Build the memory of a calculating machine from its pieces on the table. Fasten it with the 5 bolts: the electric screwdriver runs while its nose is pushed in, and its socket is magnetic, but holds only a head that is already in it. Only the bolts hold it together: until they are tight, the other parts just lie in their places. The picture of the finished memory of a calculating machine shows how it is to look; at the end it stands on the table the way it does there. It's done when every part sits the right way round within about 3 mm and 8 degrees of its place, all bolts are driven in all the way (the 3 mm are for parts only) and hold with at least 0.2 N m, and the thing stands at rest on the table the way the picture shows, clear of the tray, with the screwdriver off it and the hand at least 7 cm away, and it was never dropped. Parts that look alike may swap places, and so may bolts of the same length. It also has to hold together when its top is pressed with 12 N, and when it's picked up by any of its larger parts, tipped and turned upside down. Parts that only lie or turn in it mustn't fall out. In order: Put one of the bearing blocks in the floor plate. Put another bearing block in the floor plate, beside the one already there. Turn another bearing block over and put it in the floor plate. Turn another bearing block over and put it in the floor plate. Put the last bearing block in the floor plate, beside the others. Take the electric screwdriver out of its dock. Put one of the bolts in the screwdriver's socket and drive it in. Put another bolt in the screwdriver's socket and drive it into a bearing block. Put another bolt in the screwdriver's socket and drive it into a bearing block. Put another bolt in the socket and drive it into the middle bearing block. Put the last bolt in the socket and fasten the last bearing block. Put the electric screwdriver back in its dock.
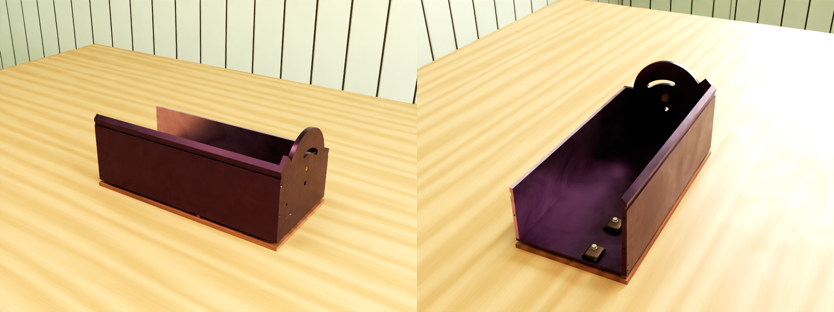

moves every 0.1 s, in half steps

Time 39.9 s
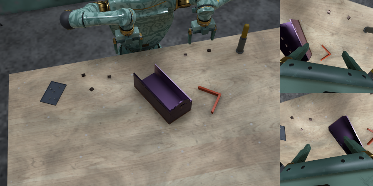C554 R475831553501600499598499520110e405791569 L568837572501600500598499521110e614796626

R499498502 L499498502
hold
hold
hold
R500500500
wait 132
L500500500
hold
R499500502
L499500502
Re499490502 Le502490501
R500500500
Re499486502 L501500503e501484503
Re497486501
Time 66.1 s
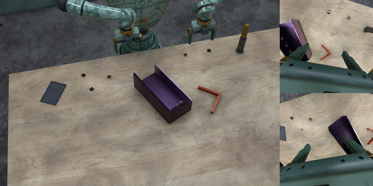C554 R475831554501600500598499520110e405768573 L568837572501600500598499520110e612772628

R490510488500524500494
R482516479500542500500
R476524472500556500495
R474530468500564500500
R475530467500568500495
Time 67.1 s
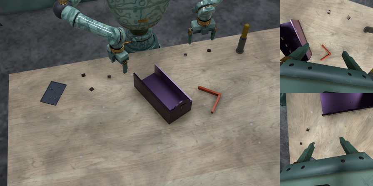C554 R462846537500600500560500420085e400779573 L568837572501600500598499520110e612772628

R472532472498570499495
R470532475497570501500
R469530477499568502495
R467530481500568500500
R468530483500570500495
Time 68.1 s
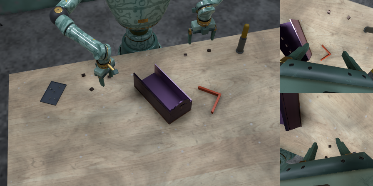C554 R444863529499600500440500420061e392792576 L568837572501600500598499520110e612772628

R465532511500570500495
R461530514500570500500
R459528517500570500495
R459528522500570500500
R460530524499568502496
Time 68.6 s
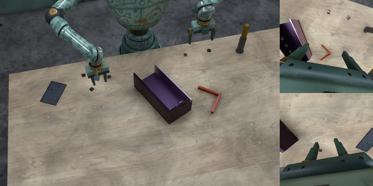C554 R434871533500600501404500473047e384798582 L568837572501600500598499520110e612772628

R461532527500568500500
R461532527500570500495
R459532526500570500500
R459532526500570500495
R458532528500570500500
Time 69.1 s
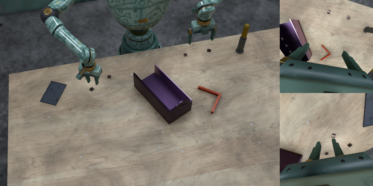C554 R423880540500600501407500537037e376803590 L568837572501600500598499520110e612772628

R460534529500568500497
R465542525500560500500
R472550519500548500500
R483546511500528500500
R493534505500512500500
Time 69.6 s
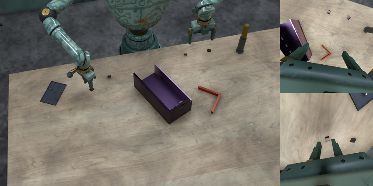C554 R416891545501600501430500572034e372808596 L568837572501600500598499520110e612772628

R499518502
R502506501
hold
hold
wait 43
R499504502499500502503
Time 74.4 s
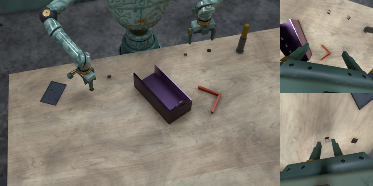C554 R416893545501600501431500572034e372809596 L568837572501600500598499520110e612772628

R501516503499498502500
R503530504500498500494
R500544504500498500500
R500544504
R500532504
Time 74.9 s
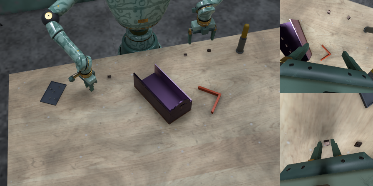C554 R416901546500600501430500571029e374813595 L568837572501600500598499520110e612772628

R501518503
R502510501
R500506500
R500506500
R500506500
